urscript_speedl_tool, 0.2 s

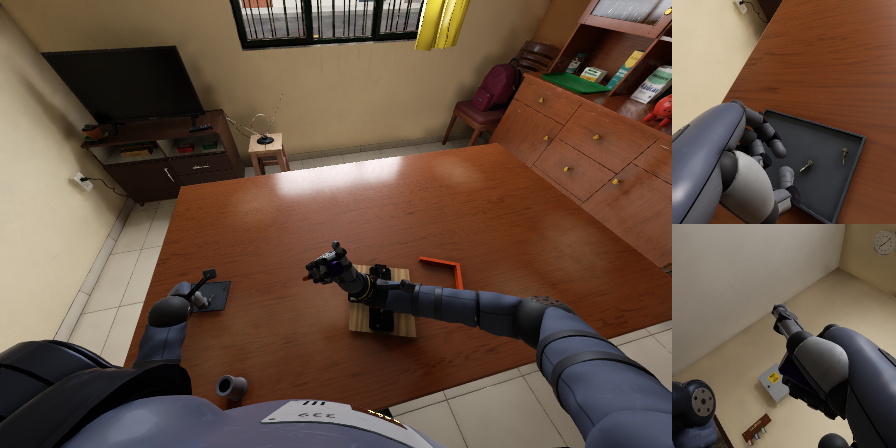R -44 390 186, -65 -45 -61, -33 -55 77, 0, tips 64 97 78, 21 37 80, 5 35 75, -11 33 70, -28 40 72. L -402 668 262, 11 98 16, 81 1 -59, 2, tips 18 -34 106, 18 -60 108, 7 -43 74, -10 -40 66, -21 -39 59. Base. Head 9 50. Camera 697, 0 77 64, 100 0 0

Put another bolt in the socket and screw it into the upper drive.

speedl(in_tool([0.000, 0.000, 0.000, 0.00, 0.00, 0.00]), a=5) # right
rq_move(255) # right
set_thumb([0.000, 0.000, 0.000]) # right
set_index([0.000, 0.000, 0.000]) # right
set_middle([0.000, 0.000, 0.000]) # right
set_ring([0.000, 0.000, 0.000]) # right
set_little([0.000, 0.000, 0.000]) # right
speedl(in_tool([0.016, 0.007, 0.045, 0.01, 0.00, -0.09]), a=5) # left
rq_move(249) # left
set_thumb([0.000, 0.000, 0.000]) # left
set_index([0.000, 0.000, 0.000]) # left
set_middle([0.000, 0.000, 0.000]) # left
set_ring([0.000, 0.000, 0.000]) # left
set_little([0.000, 0.000, 0.000]) # left
set_base([0.000, 0.000, 0.00])
set_head([0.00, 0.00])
